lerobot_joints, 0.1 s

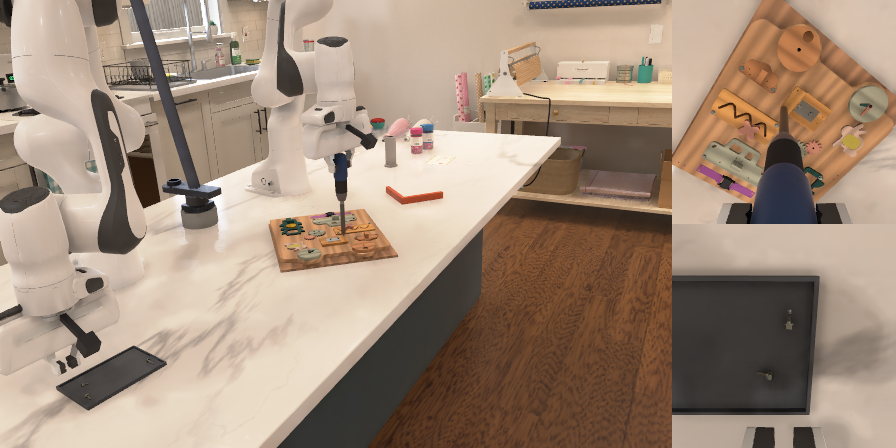R joints -28 19 -16 149 22 14 -57, 345 -681 46, 0 0 -100, -13 -99 0, 10. L joints -9 10 50 131 -12 43 36, 461 18 205, 0 0 -100, -21 -98 0, 34. Camera 1167 -1151 567, -50 80 -35, 86 51 -6
{"right_j1.pos": -27.8, "right_j2.pos": 18.9, "right_j3.pos": -16.1, "right_j4.pos": 148.7, "right_j5.pos": 21.6, "right_j6.pos": 13.9, "right_j7.pos": -56.7, "right_grip.pos": 13, "left_j1.pos": -9.4, "left_j2.pos": 10.2, "left_j3.pos": 50.1, "left_j4.pos": 130.7, "left_j5.pos": -11.6, "left_j6.pos": 43.4, "left_j7.pos": 36.4, "left_grip.pos": 43}

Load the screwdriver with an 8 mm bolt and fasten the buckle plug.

{"right_j1.pos": -27.1, "right_j2.pos": 18.4, "right_j3.pos": -16.8, "right_j4.pos": 148.8, "right_j5.pos": 20.9, "right_j6.pos": 14.5, "right_j7.pos": -56.1, "right_grip.pos": 13, "left_j1.pos": -9.3, "left_j2.pos": 10.3, "left_j3.pos": 49.9, "left_j4.pos": 131.5, "left_j5.pos": -12.2, "left_j6.pos": 42.0, "left_j7.pos": 36.8, "left_grip.pos": 31}
